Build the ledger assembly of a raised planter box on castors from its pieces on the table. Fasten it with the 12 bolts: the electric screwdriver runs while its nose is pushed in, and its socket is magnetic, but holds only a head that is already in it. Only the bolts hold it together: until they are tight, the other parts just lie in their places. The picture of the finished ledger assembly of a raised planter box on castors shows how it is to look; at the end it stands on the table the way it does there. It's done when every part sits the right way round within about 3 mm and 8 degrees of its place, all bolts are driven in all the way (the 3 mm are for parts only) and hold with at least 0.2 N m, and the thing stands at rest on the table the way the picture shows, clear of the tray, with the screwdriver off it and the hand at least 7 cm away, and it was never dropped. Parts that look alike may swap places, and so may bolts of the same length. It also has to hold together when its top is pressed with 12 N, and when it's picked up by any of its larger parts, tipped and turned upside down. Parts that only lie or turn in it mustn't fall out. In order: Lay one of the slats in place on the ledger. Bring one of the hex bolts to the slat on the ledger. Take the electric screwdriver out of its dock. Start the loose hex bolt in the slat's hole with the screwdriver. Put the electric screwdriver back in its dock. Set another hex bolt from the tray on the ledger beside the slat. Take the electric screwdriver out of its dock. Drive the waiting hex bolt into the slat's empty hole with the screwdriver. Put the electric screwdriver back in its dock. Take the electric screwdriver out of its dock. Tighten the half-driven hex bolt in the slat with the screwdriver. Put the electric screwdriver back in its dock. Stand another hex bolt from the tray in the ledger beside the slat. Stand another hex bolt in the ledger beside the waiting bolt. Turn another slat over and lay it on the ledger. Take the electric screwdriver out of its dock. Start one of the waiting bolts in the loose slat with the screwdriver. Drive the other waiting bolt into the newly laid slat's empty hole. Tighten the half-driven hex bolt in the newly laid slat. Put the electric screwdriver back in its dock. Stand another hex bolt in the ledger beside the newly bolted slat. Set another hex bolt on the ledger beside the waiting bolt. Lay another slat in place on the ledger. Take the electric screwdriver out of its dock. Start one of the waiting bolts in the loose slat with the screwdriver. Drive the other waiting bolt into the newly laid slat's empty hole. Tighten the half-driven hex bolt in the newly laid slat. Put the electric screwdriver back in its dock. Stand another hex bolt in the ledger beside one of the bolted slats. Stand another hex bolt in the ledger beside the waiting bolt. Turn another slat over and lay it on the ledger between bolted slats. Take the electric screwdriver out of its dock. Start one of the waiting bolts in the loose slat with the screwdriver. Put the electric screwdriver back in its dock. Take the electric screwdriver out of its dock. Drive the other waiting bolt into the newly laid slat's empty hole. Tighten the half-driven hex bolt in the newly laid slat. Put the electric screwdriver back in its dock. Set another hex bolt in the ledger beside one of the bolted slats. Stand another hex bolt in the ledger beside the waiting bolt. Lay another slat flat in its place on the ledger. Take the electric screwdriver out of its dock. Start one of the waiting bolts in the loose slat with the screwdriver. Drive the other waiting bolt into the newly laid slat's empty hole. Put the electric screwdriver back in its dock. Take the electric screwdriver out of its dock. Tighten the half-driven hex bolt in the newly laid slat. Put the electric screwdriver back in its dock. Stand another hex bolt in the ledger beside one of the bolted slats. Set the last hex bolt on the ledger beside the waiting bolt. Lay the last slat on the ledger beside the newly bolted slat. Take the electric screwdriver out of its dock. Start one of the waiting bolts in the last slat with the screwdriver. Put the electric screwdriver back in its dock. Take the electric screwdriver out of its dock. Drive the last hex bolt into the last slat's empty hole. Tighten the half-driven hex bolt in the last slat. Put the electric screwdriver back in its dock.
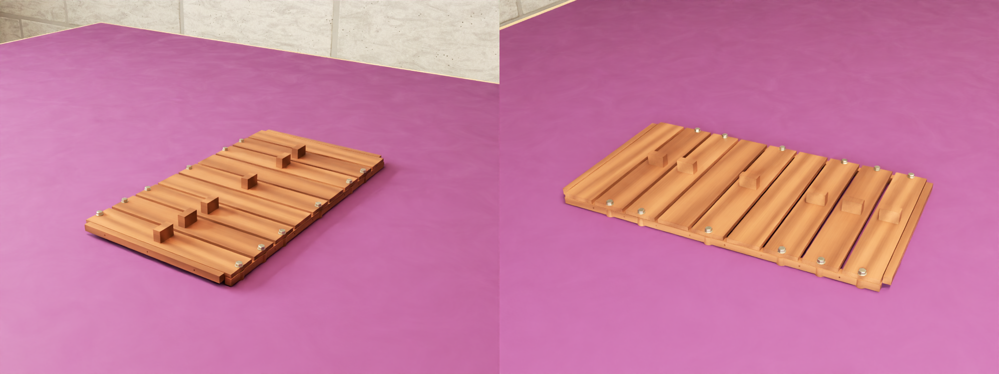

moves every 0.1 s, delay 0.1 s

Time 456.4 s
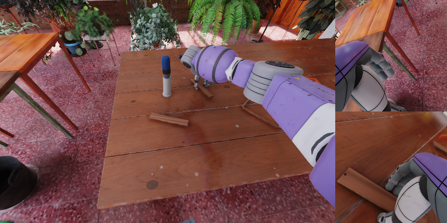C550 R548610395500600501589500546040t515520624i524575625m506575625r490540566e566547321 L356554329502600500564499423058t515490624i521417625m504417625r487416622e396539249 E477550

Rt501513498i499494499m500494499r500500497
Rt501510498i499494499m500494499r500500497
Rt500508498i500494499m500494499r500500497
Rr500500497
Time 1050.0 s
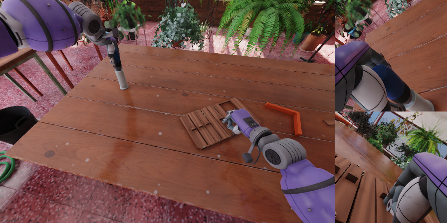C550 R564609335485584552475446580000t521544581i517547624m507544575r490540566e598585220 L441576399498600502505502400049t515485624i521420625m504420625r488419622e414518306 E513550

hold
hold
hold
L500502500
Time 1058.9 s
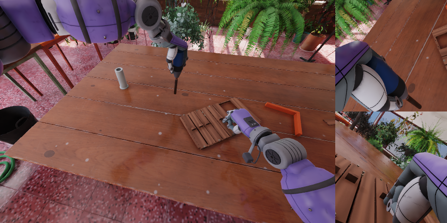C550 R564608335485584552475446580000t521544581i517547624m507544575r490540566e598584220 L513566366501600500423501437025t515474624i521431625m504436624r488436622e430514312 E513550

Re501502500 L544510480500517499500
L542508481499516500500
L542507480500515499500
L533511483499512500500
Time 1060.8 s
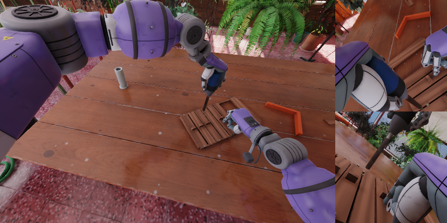C550 R564608335485584552475446580000t521544581i517547624m507544575r490540566e598584220 L543575351502600498405501470025t515474624i521431625m504436624r488436622e451521317 E513550

L499504500
L499504500m500505497
L500504499
L500504499t505470489
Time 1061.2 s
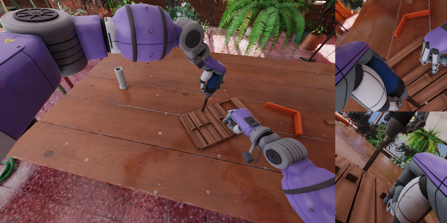C550 R564608335485584552475446580000t521544581i517547624m507544575r490540566e598584220 L542578351502600499405501470025t514474624i521431625m504436624r488436622e450522317 E513550

L500504499
L500499500
hold
L500499500
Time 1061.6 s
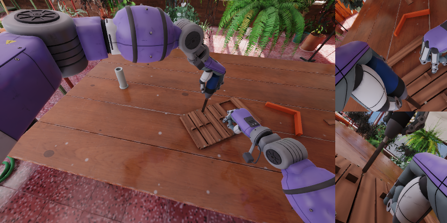C550 R564608335485584552475446580000t521544581i517547624m507544575r490540566e599584220 L542578351502600498405501470025t514474624i521431625m504436623r488436622e450522317 E513550

hold
hold
hold
hold
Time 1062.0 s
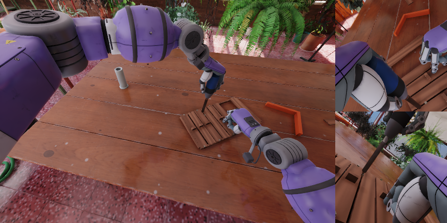C550 R564608335485584552475446580000t521544581i517547624m507544575r490540566e598584220 L542578351502600498405501470025t514474624i521431625m504436623r488436622e450522317 E513550

hold
hold
L500498499
L501497499
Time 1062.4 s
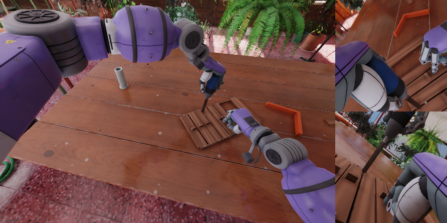C550 R564608335485584552475446580000t521544581i517547624m507544575r490540566e598584220 L542578351502600498405501470025t514474624i521431625m504436623r488436622e450522317 E513550

hold
hold
L500500500
L500502500
L500505500
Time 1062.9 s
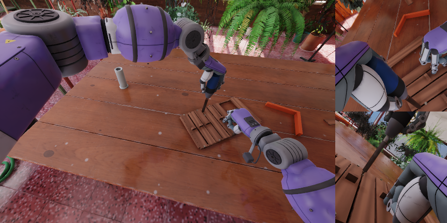C550 R564608335485584552475446580000t521544581i517547624m507544575r490540566e598584220 L542578351502600498405501470025t514474624i521431625m504436623r488436622e450522317 E513550

L500506500
L500507500
L500506500
Lm500505498
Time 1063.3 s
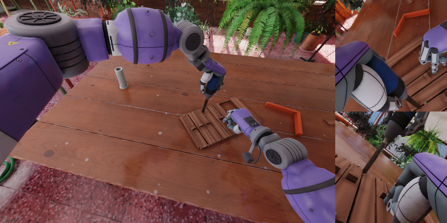C550 R564608335485584552475446580000t521544581i517547624m507544575r490540566e599584220 L543579351502600499405501470025t514474624i521431625m504436623r488436622e451523317 E513550

L499505500
L498505500
hold
L500504499
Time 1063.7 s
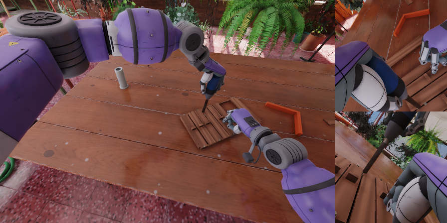C550 R564608335485584552475446580000t521544581i517547624m507544574r490540566e599584220 L543579351502600499405502470025t515474624i521431625m503436623r488436622e450523317 E513550

L500501500
L499498500
L498497501m501504499
L499496501i500520493
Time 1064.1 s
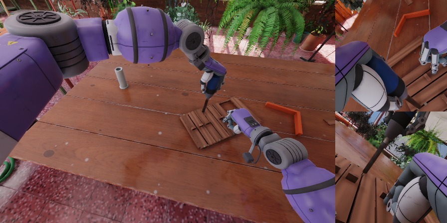C550 R564608335485584552475446580000t521544581i517547624m507544575r490540566e598584220 L543578351502600499405501470025t515474624i521431625m503436623r488436622e450523317 E513550

L501492502
L502488503
L502488503m500505498
L501490503
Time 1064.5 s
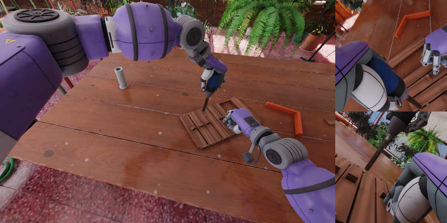C550 R564608335485584552475446580000t521544581i517547624m507544574r490540566e599584220 L543576351502600498405501470025t514474624i522431625m504436624r488436622e451522317 E513550

L501494502
L501497501
hold
hold
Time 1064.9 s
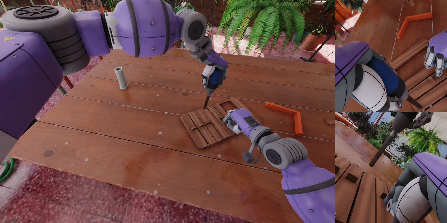C550 R564608335485584552475446580000t521544581i517547624m507544574r490540566e598584220 L543573352502600498405501470025t514474624i522431625m504436624r488436622e452521317 E513550

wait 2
L499500500
L499502499
L499503499
L498504499
L498504499
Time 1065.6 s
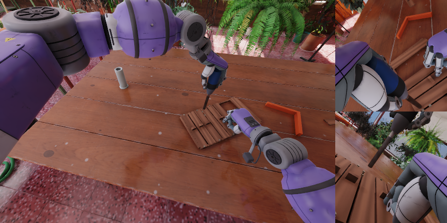C550 R564608335485584552475446580000t521544581i517547624m507544575r490540566e598584220 L543574352502600498405501470025t514474624i522431625m504436624r488436622e451522317 E513550

L498503499
L499503500
L499504500
L499504499
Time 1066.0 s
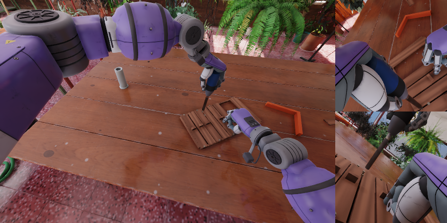C550 R564608335485584552475446580000t521544581i517547624m507544575r490540566e598584220 L542576352502600499405501470025t514474624i522431625m504436624r488436622e450523317 E513550

L499504499t505470489
L500503499e501498500
L500504500
L500502500
